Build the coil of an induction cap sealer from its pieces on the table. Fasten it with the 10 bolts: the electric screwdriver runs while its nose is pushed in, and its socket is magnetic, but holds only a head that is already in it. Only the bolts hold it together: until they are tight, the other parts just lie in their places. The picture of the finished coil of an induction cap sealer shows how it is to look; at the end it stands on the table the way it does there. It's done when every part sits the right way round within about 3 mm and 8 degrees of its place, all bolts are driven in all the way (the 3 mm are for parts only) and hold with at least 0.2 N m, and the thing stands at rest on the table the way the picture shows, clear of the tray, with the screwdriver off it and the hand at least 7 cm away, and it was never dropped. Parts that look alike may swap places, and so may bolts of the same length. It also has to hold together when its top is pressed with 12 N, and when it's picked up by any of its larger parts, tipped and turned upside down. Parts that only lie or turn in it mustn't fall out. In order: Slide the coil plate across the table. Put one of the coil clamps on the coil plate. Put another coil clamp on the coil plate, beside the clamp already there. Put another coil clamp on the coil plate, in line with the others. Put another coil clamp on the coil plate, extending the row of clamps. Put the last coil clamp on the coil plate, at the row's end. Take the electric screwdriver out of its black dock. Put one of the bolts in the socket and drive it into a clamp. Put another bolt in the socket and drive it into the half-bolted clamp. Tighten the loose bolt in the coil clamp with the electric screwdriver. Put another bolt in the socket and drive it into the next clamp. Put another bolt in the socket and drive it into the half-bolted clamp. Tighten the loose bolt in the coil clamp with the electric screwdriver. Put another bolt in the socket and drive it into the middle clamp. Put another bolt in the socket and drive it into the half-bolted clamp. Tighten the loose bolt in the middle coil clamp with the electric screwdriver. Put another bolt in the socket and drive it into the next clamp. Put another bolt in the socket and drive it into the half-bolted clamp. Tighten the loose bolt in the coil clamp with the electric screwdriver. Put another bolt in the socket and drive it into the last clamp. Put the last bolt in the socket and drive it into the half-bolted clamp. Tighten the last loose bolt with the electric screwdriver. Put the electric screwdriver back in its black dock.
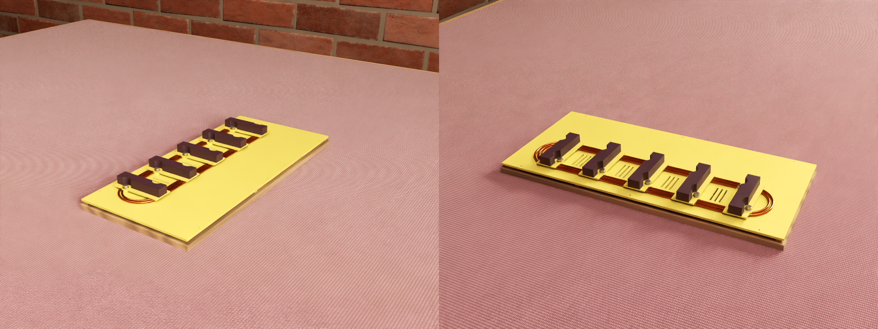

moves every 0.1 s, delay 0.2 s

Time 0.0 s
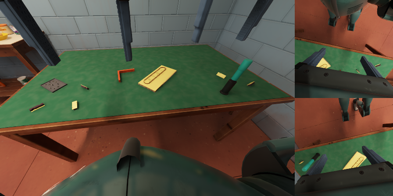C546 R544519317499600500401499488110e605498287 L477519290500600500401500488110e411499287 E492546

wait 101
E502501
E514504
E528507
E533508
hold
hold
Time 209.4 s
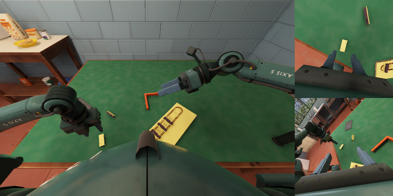C548 R516564318413550501525543587079e627537276 L447603293500600501594499535046e378558263 E500548

hold
hold
hold
hold
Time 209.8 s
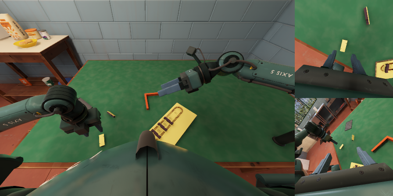C548 R516564318413550501525543587079e627537276 L447603293500600501593499535046e378558263 E500548

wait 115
L500502500
L500508500
L500516500
L500521500
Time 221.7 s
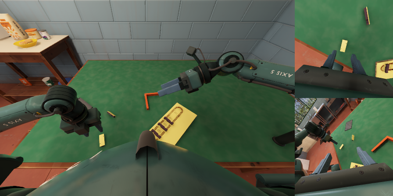C548 R517564318413550501525543587079e627537276 L447603293500600501594499535046e378559263 E500548

L501524499
L501525499
L500525500500499500500
L500523500
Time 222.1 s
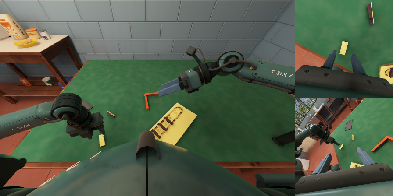C548 R517564318413550501525543587079e627537276 L447612293500600501593500536046e378561262 E500548

L500520499
L499516500
L500514500
L500511500
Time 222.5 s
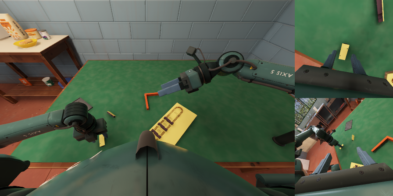C548 R517564318413550501525543587079e627537276 L447622292500600501593500536046e379565260 E500548

L500509500
L500505500
hold
hold
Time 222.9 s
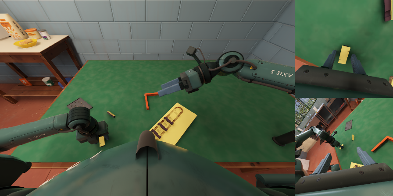C548 R517564318413550501525543587079e627537276 L447627292500600501593500536046e380566259 E500548

L500500500500500500460
L500500500500500500460
L500500500500500500460
L500500500500500500467
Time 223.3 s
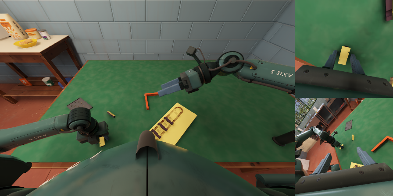C548 R517564318413550501525543587079e627537276 L447627292500600501593500536037e380567259 E500548

hold
hold
hold
hold
hold
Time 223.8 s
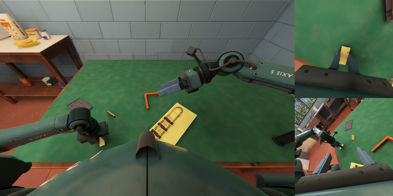C548 R517564318413550501525543587079e627537276 L447627292500600501593500536022e380567259 E500548

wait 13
R502499500 L500497500
R509495500 L500489500
R516492500501500501503 L501479501
R521494500503499503500 L502469501500500498500
R520503499506497506496 L506465502500501495500
R511520499511495512500 L513468506500503489500
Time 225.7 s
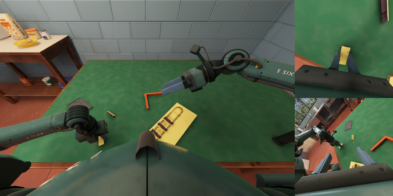C548 R520562318413549501525543587082e629537272 L448622293500600501593499536022e379565260 E500548

R502535499515494517500 L521475510500504483500
R498541499517494519500 L529484513501505477500
R497541499519495519500 L536489515502507472500
R495539499519497518500 L538491516503507470500
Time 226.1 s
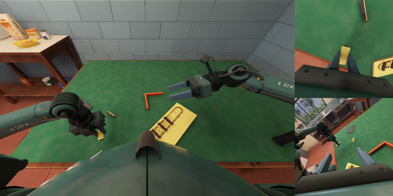C548 R525570318406534501513532594078e632545265 L453609295515599501593485533022e377560260 E500548

R493535499516498516500 L537490518503506469500
R488527499512499512500 L537489518504506469500
R484517500508500507500e488522506 L536488517505505469500e505514499
R479510500505500504500 L536488517505504469500
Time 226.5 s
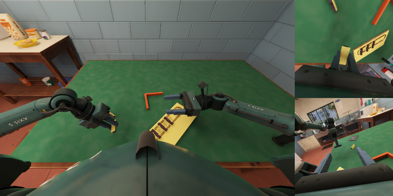C548 R523586317400508502502509600078e628563263 L469604302555583500581446523022e377562257 E500548

R479505500503500502500 L534487517506504469500
R483502500 L533487516507503469500
R488501499 L533486516507502470500
R494500499 L532486516506502471500
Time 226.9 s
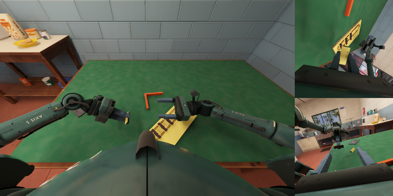C548 R515591317400500502502500600078e623571266 L484598309586550500550414512022e381570258 E500548

L530488514506502474500
L528492509505500482500
R500500500 L524495504503500490500
L518498501501500496500
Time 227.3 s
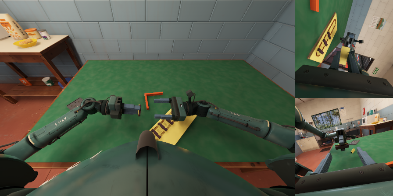C548 R512592317400500502502500600078e622572268 L497592316600510500510401503022e394589258 E500548

L512499500
L506500500
L502500500500500500500
hold
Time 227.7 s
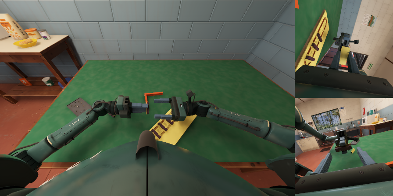C548 R512592317400500502502500600078e621572268 L505591317600500500500400500022e402594260 E500548

hold
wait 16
R497500500
R491499500500500501500
R487499499
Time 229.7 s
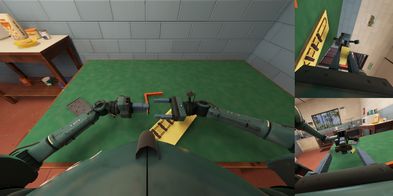C548 R512592317400500502502500600078e621572268 L506591317600500500500400500022e402594260 E500548

R487500500
R489500500
R490500500
R493500500
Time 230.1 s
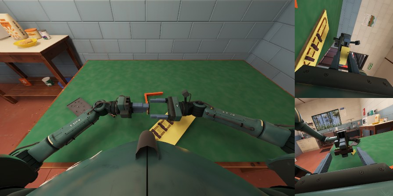C548 R507591317400499502502500600078e619574270 L506591317600500500500400500022e402594260 E500548

hold
hold
R500500500500500500460
R500500500500500500460
R500500500500500500460
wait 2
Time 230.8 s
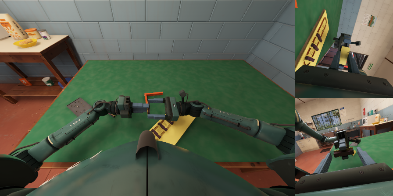C548 R504591317400499502502500600078e618575271 L506591317600500500500400500022e402594260 E500548

R500500500500500500460
R500500500500500500460
R500500500500500500490
R500500500500500500490
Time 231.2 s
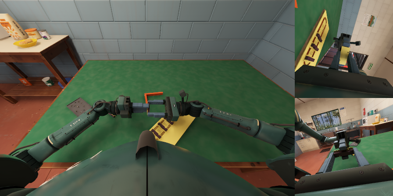C548 R504591317400499502502500600059e618575271 L506591317600500500500400500022e402594260 E500548

R500500500500500500490
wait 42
L500500500500500500521
hold
hold
hold
R501500500 L499500500
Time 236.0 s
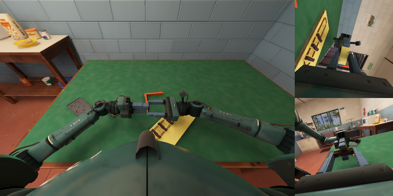C548 R504591317400499502502500600058e618575271 L506591317600500500500400500034e402594260 E500548

R508500500 L492500500
R517500500 L484500500500500500535
R525502500501499497500 L475502501501500503500
R530505502504499492500e517478493 L468504502503500507500
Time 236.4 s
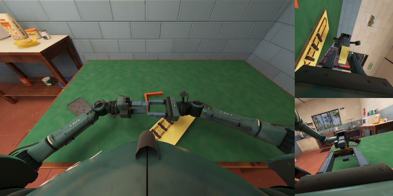C548 R506591317400499502502500600058e618575270 L505591317600500500500400500043e401594259 E500548

R526509504508499484500 L468508504506501514500
R519512505511498476500 L472512506508502522500
R515515507513496472500 L474514509510503527500
R515515508514495471500 L474515509511504528500
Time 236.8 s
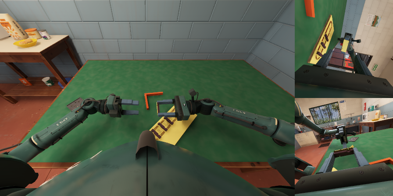C548 R517593318401511501500494600058e625566268 L493593318599511500511401496074e393588257 E500548

R515515507513494472500 L473515509510504528500
R516514507512493471500 L472515508509505528500
R517514506511491471500 L472515508509507528500
R518514507511490471500 L471514509508508529500
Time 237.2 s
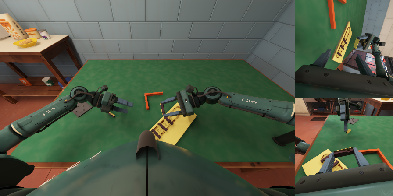C548 R524600320414550501487477596058e627553273 L481599321587550500549415480078e386574263 E500548

R518514507509489471500e487478522 L471513509507509529500
R519513507508488471500 L471512509506509528500
R519511507507487471500 L471512508505510528500
R519511507505487471500 L471512508504510529500
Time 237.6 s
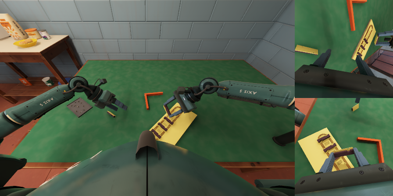C548 R531606323443582500462473589058e623543281 L469605325558581500576446463078e385567271 E500548

R518510507504487473500 L471511508503510528500
R516511506502488476500 L473511508502510525500
R511514503501492482500 L480514505501508518500
R507517502500495489500e485499512 L488518502500505511500
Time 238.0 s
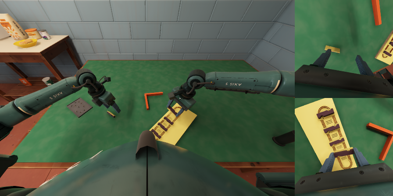C548 R539611326481598500437488577058e613537292 L456611329520598500584483449078e389564279 E500548

R503517500500497495500 L495517500500502505500
R501514500 L499514500
R500509500 L500508500
L500503500
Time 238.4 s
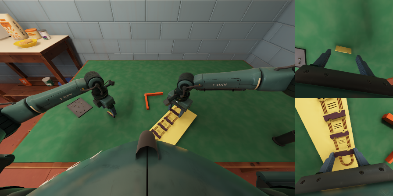C548 R543618327500600500429500571058e607537297 L450618330501600500581499442078e392565282 E500548

hold
L500500500500500501500
hold
L500500500
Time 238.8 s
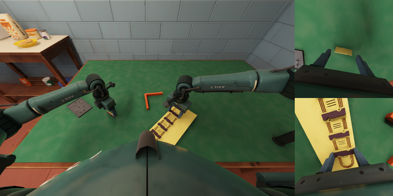C548 R543620327500600500429500570058e606538297 L450620330501600500581499442078e392565281 E500548

hold
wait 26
R500501500
R500503499
R500505499
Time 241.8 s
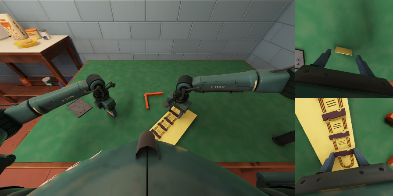C548 R543620327500600500429500571058e606538297 L450620330500600500581500442078e392565282 E500548

R500506500
R501506500499500501500
R501506500
R500504500500500500500
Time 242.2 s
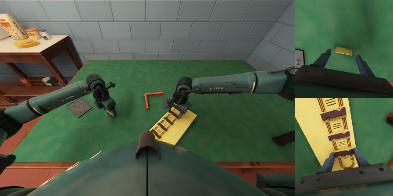C548 R543622327500600500429500570058e606539297 L450620330500600500581500442078e392565282 E500548

R500503500
R500502500
hold
hold
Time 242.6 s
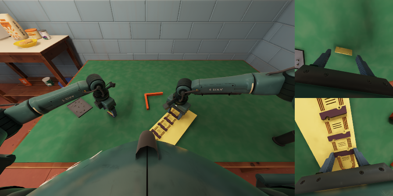C548 R543624327499600500429500570058e606540297 L450620330500600500581500442078e392565282 E500548

hold
hold
hold
Re505518495
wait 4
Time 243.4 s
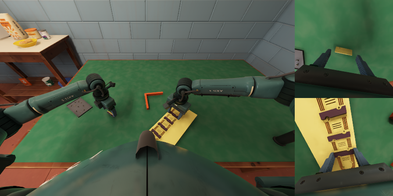C548 R537625327499600500428500570058e602546297 L444621329500600500582500443078e388567280 E500548

hold
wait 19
R500501500500500500514
hold
R500500500
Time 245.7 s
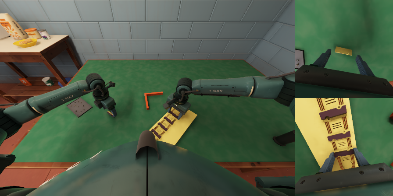C548 R537625327499600500428500570059e602545297 L444621329500600500582500443078e387567280 E500548

hold
hold
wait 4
Re501506498
hold
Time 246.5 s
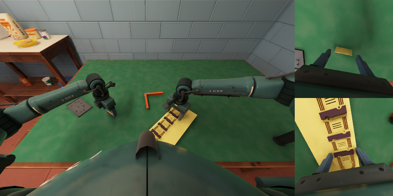C548 R537625327499600500428500570072e602546297 L444621329500600500582500443078e387567280 E500548

hold
hold
hold
hold
